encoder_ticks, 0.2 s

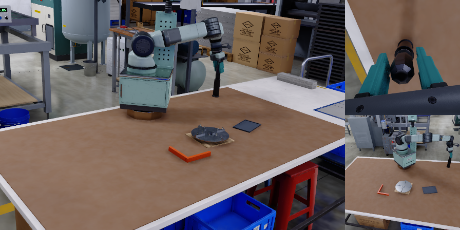R joints -101 73 70 84 -85 64 -121, -451 401 175, -16 22 -96, 81 59 0, 42. Camera 1976 261 739, -94 -5 -35, -8 99 7
897,2881,2845,3003,1085,2775,668,42

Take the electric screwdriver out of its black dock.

897,2882,2845,3003,1085,2775,668,42
